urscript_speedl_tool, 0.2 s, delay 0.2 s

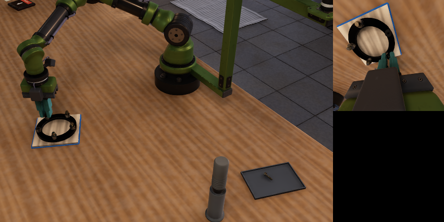R -383 757 924, -1 100 0, -100 -1 2, 11. Camera 802, 0 63 78, 100 0 0

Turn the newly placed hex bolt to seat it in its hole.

speedl(in_tool([0.000, 0.000, 0.000, 0.00, 0.00, 0.00]), a=5)
rq_move(185)
